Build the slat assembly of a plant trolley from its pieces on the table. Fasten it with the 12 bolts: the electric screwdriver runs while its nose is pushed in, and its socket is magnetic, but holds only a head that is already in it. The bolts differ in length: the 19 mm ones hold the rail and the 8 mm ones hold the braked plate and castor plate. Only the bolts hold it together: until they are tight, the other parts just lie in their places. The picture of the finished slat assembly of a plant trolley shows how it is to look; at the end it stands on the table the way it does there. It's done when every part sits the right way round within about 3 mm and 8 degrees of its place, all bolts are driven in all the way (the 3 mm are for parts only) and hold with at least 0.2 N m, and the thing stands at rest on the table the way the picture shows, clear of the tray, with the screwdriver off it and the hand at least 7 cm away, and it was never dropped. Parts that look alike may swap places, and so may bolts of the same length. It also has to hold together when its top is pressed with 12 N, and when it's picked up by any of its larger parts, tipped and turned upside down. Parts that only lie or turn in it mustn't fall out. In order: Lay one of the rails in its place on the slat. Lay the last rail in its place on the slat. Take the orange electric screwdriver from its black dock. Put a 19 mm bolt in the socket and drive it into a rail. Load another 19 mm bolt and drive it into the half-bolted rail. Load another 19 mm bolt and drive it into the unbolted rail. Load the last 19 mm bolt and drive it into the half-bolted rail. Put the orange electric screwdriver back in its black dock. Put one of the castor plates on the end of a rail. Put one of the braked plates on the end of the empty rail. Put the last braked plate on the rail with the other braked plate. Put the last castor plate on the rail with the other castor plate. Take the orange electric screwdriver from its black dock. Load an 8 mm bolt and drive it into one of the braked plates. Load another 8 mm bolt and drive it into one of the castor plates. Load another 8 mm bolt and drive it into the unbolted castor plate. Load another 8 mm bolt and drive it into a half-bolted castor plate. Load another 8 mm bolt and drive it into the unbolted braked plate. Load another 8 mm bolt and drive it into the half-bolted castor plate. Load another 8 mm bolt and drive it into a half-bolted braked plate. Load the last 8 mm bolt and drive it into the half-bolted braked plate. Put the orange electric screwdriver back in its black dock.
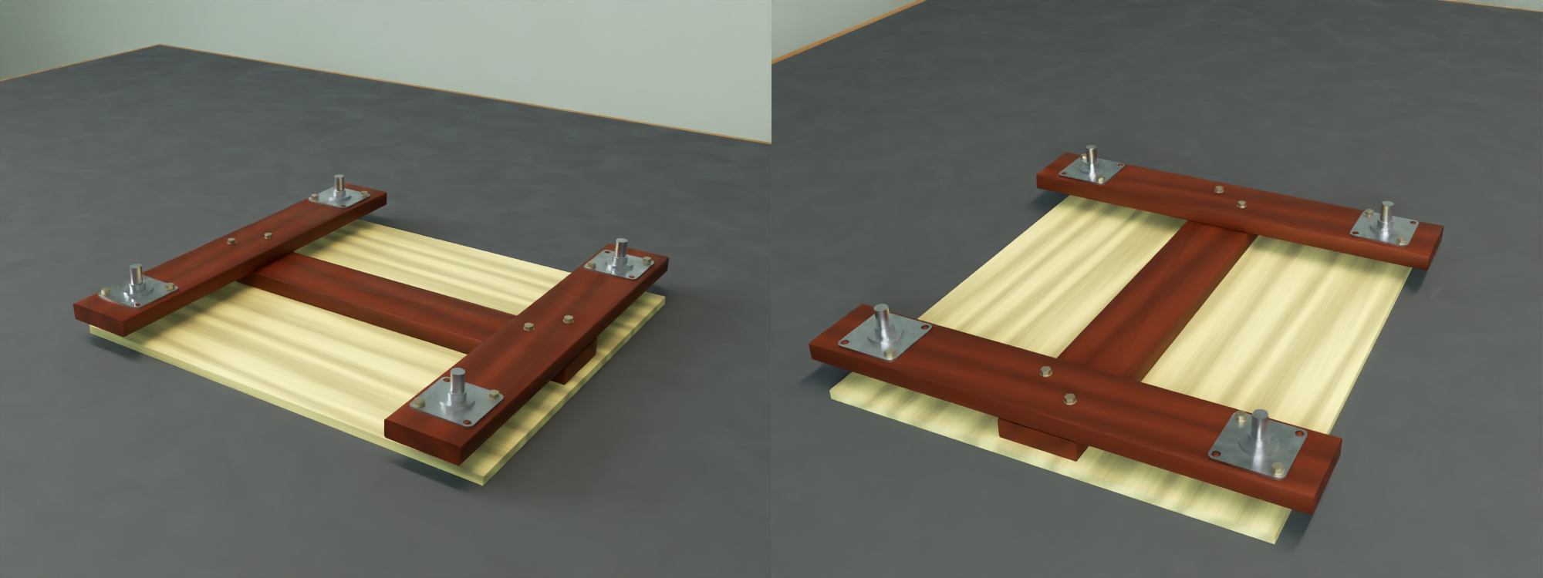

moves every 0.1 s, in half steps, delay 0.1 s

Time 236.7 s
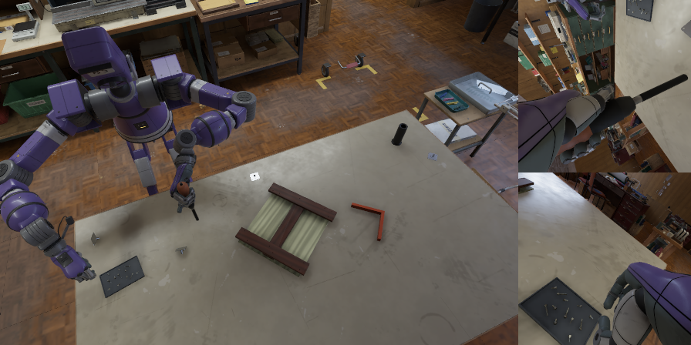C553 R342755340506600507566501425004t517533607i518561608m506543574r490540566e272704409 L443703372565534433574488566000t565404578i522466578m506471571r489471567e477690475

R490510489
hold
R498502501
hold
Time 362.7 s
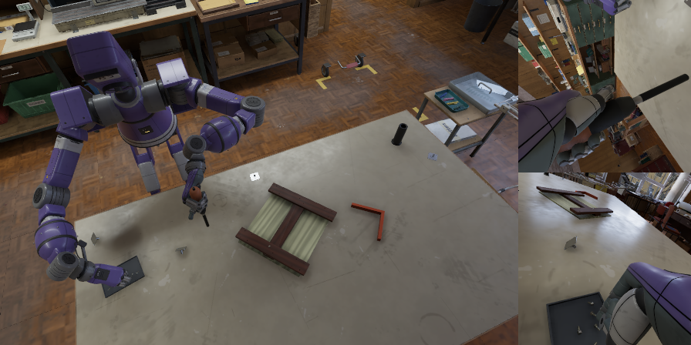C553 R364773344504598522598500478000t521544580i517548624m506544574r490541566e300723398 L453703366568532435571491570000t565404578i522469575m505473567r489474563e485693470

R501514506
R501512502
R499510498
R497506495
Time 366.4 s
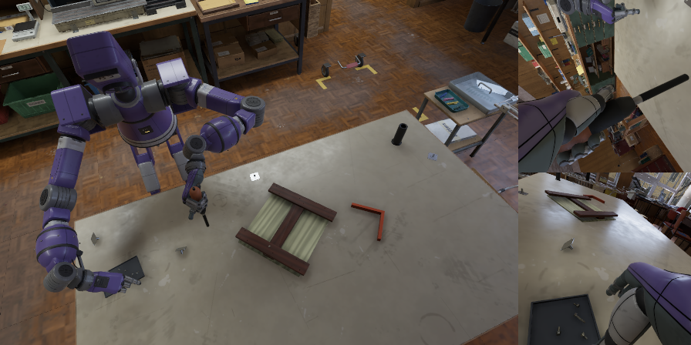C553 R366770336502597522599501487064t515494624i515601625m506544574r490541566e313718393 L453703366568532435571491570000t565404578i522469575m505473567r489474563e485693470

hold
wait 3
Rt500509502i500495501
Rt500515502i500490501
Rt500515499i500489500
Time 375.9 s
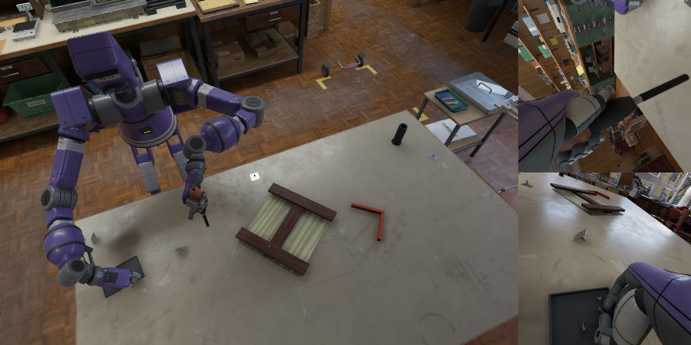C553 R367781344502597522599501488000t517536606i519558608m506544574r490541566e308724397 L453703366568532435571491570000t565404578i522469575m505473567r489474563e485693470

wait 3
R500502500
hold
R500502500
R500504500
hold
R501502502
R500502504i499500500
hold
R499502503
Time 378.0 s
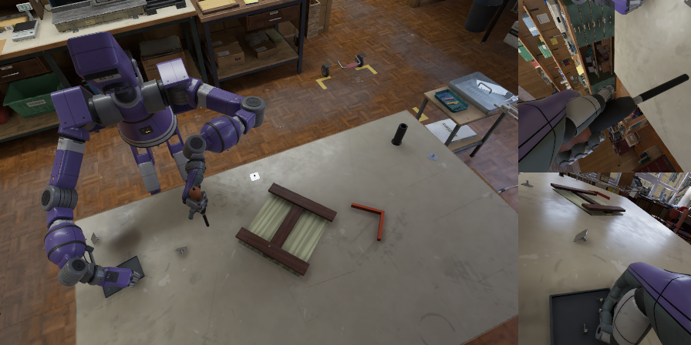C553 R367781344502597522599501488000t517540606i519553608m506544574r490541566e307725397 L453703366568532435571491570000t565404578i522469575m505473567r489474563e485693470

Rt501504498m500500497
Rt500503499i500497499m500500497r500500497e522530516
Rm500500497r500500497
R498502501500502500500i500496498m500500497
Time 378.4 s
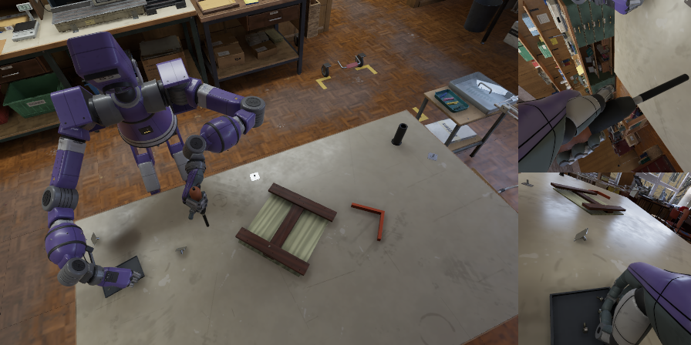C553 R367781344502598522599500488000t518540606i519553608m506544571r490541563e309727398 L453703366568532435571491570000t565404578i522469575m505473567r489474563e485693470

Rm500500497r500501497
R500498500m500500497
R500494500r500501498
R500488500
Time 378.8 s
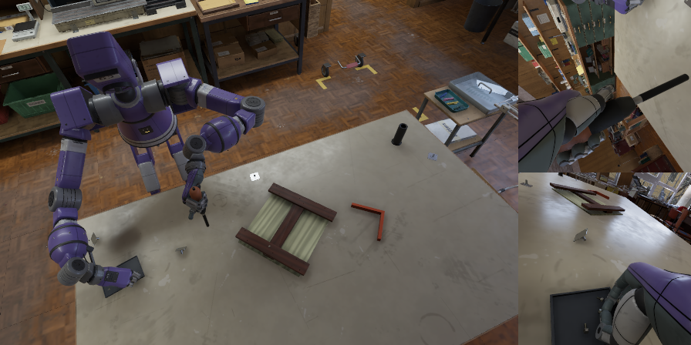C553 R367781344502597522599501487000t518540606i519552608m506544567r490542559e310729399 L453703366568532435571491570000t565404578i522469575m505473567r489474563e485693470

R500482500i501497498m500501499
R500476500m500501499r500501499
R500472500
R500476500m500500499
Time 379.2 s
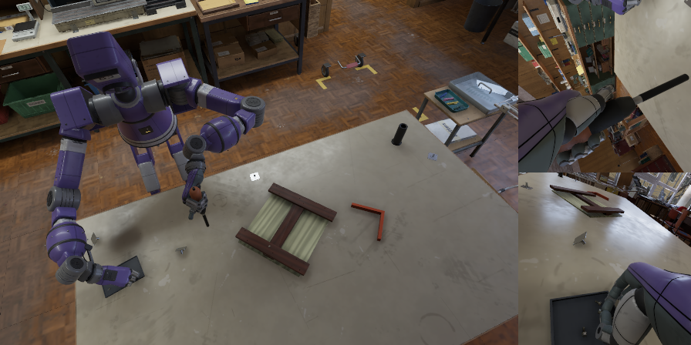C553 R367778345502598522599501487000t518540606i519552608m506545565r490542558e309728399 L453703366568532435571491570000t565404578i522469575m505473567r489474563e485693470

R500482500
R500490500
hold
hold
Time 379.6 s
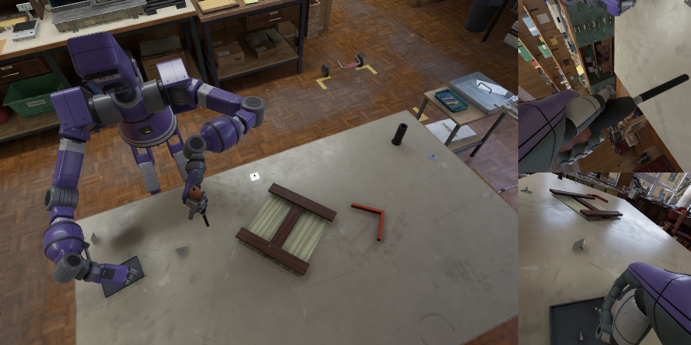C553 R367774344502598522599501487000t518540606i520552608m506545564r490543557e308727399 L453703366568532435571491570000t565404578i522469575m505473567r489474563e485693470

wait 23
Rt501503499
hold
hold
hold
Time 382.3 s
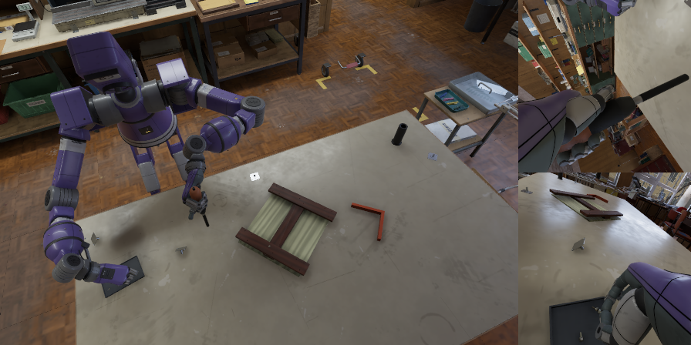C553 R367774345502598522599501487000t518540606i520552608m506545564r490543557e308727399 L453703366568532435571491570000t565404578i522469575m505473567r489474563e485693470

R500492500 L500498500501500502500
R500482500 L500498500500500504500
R505462502503502501500 L502498499499502507500
R514444506504508500500 L502500499499502507500
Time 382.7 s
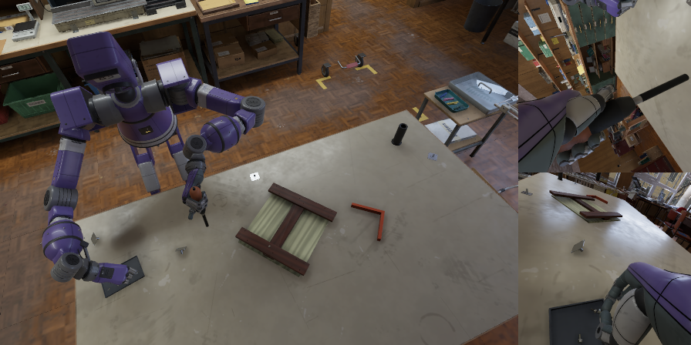C553 R367771345502597522599501487000t518540606i520552608m506545564r490543557e307727399 L453703366568534434571492570000t565404578i522469575m505473567r489474563e485693470

R533430515510516502500 L502500499500502509500
R551426528516526501500 L499500498499504512500
R562424533521530500500 L501500497498504517500
R565428534521534500500 L503500496497504520500
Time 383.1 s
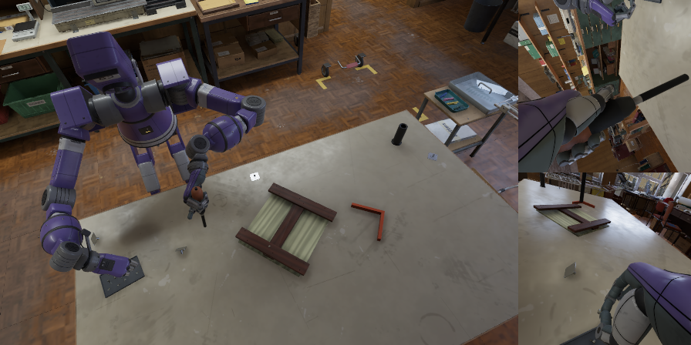C553 R376756349506595530596503473000t518540606i520552608m506545564r490543557e307725397 L454703365564538433573498568000t565404578i522469575m505473567r489474563e486693471

R562448533521534500500 L504500495498506522500
R561468531521532498500 L503500494498506522500
R563482530522532495500 L502500495498506522500
R562494528521532493500 L502502495498506522500
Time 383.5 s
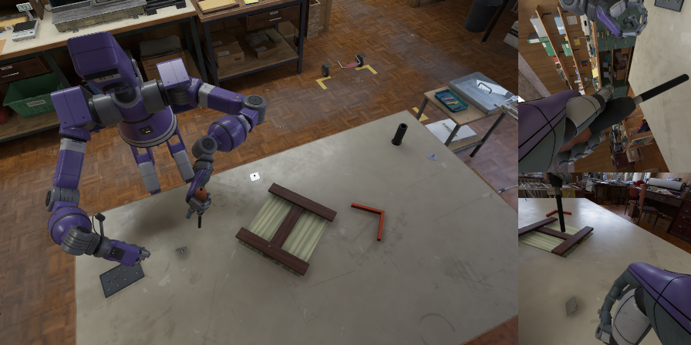C553 R390746356515590541587509451000t518540606i520552608m506545564r490543557e311724396 L454704364555545429575511565000t565404578i522469575m505473567r489474563e487694474

R555500527523530492500 L504502495497506524500
R548500527527528491500 L503500496497506524500
R541500522528526490500 L503500496498506522500
R534500518529522487500 L502500495497506520500
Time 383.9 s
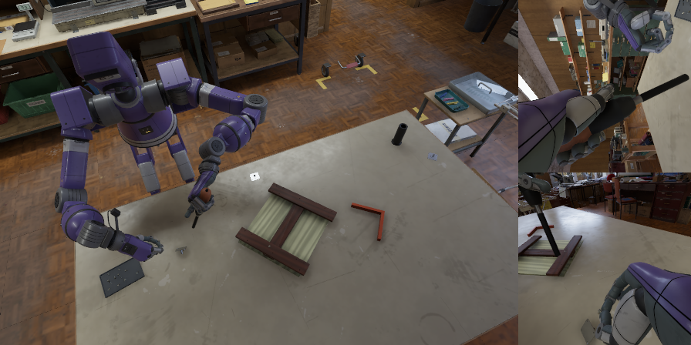C553 R400745361528582551576513437000t518540606i520552608m506545564r490543557e316729398 L454705363545551427575523562000t565404578i522469575m505473567r489474563e487696477

R530498514530520484500 L502502495497504520500
R525498514530520484500 L503502496499504519500
R525498514530520484500 L499504498499504516500
R525500514530518484500 L496506497498504513500
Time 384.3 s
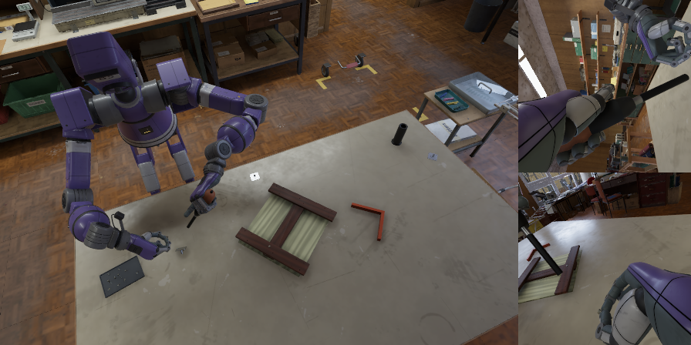C553 R408744365546563562566522428000t518540606i520552608m506545564r490543557e318733401 L454705362534556424573536558000t565404578i522469575m505473567r489474563e488697478

R524500512530518484500 L494510497499504512500
R525500514531518486500e505520518 L489512497498502510500
R523500513529516487500 L486514499499502507500
R517498511523514488500 L487516500500502504500
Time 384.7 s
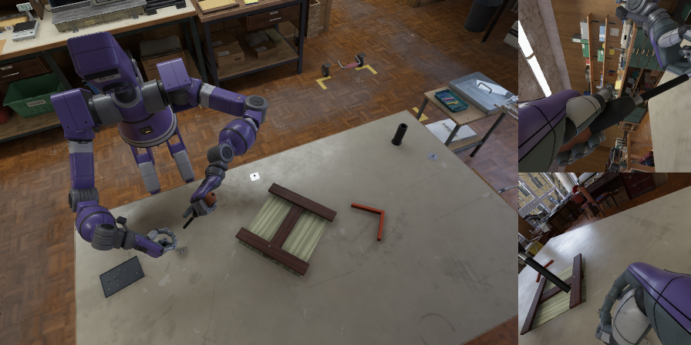C553 R415743368561543567559532426000t518540606i520552608m506545564r490543557e320738405 L452708361528557422571542556000t565404578i522469575m505473567r489474563e487699479

R514498509519512490500 L489516501
R513498507514510493500 L489514501
R510500506511506494500 L491510500
R506498503507504496500 L493506499
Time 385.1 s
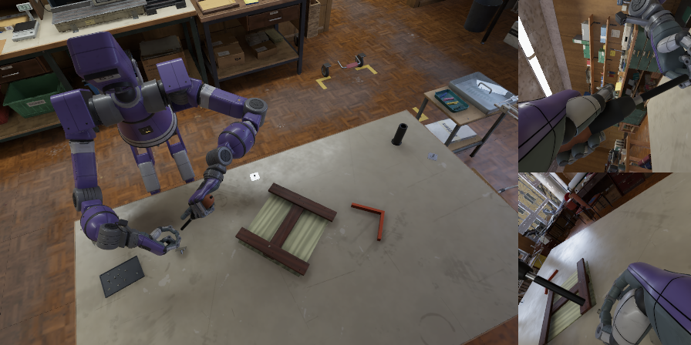C553 R418743370569530566556537426000t518540606i520552608m506545564r490543557e321742409 L450711361526557422571543556000t565404578i522469575m505473567r489474563e487702478

R503500501504504498500 L496504500
hold
hold
hold
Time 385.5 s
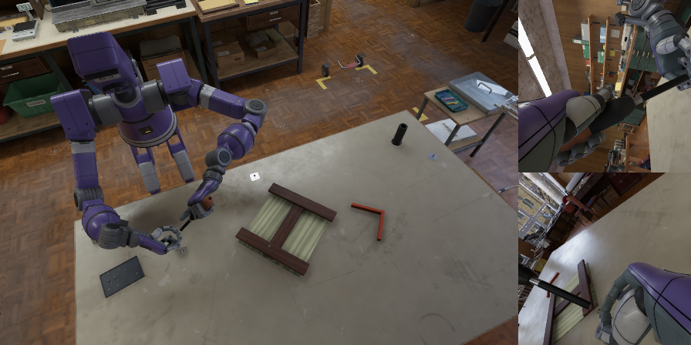C553 R419742370570527566555538426000t518540606i520552608m506545564r490543557e321743410 L449712361526557422571543556000t565404578i522469575m505473567r489474563e486703478

hold
hold
hold
hold
hold
hold
hold
hold
hold
hold
hold
hold
hold
hold
hold
hold
hold
L498498501501500502500
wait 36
R504496498
R505490497
R506490499
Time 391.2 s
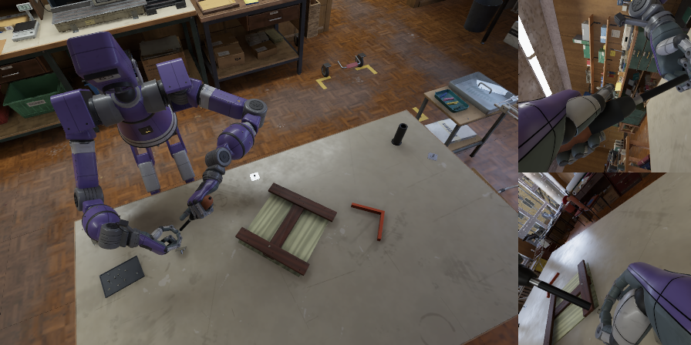C553 R419742370570527566555538426000t518540606i520552608m506545564r490543557e322742410 L449712361526557422571544556000t565404578i522469575m505473567r489474563e486703478

R506492499
R504492500
R504494500
R503496501
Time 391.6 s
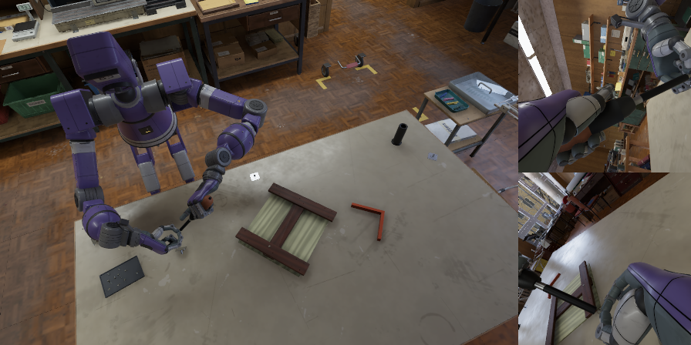C553 R420740370570527566555538426000t518540606i520552608m506545564r490543557e323742409 L449712361526557422571544556000t565404578i522469575m505473567r489474563e486703478

R503496501
R503496501
hold
L500500500
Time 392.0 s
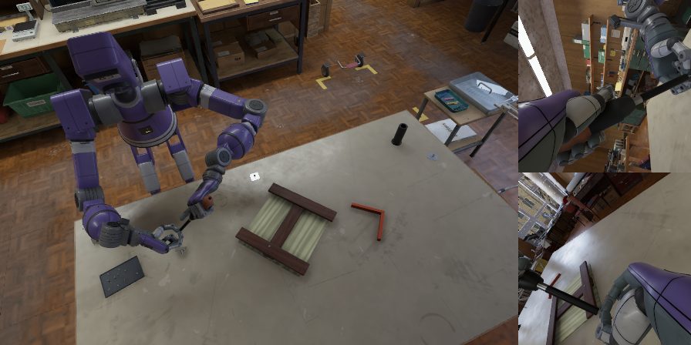C553 R421740370570527566555538426000t518540606i520552608m506545564r490543557e323741408 L449712361526557422571544556000t565404578i522469575m505473567r489474563e486703478

R500498500
hold
hold
hold
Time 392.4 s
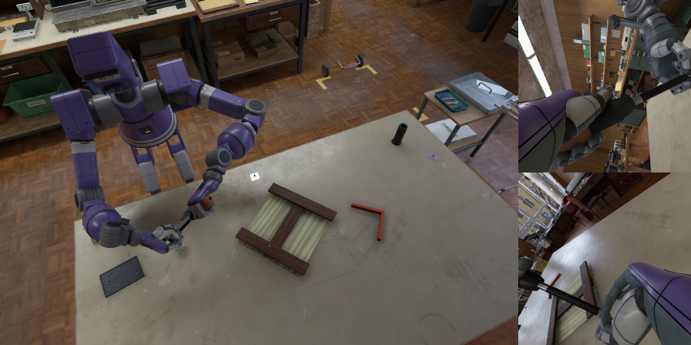C553 R421739370570527566555538426000t518540606i520552608m506545564r490543557e323741408 L449712361526557422571544556000t565404578i522469575m505473567r489474563e486703478

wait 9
L501500502502498499500
R499496503495508498500 L502500504507492501500
R500496504488514499500 L503500505512486501500
R500496504486516499500 L503502505513482500500
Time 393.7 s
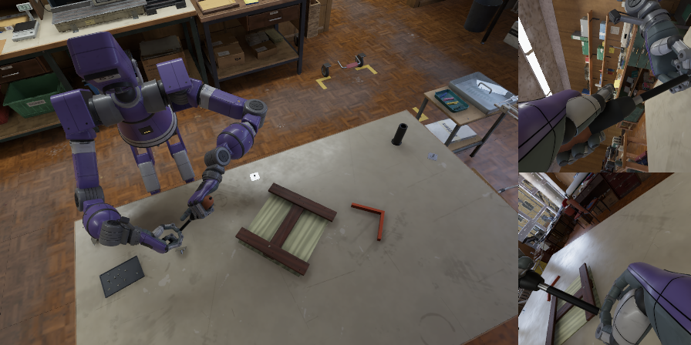C553 R421739370573529562552536423000t518540606i520553608m506545564r490543557e323742409 L450712361528560425568542560000t565404578i522469575m505473567r489474563e486703477

R500498504487516498500 L502502504513482500500e496496484
R501498502488516499500 L502502504512484501500
R503498501488516499500 L503504505512484501500
R502498499488518499500 L503504505513482500500
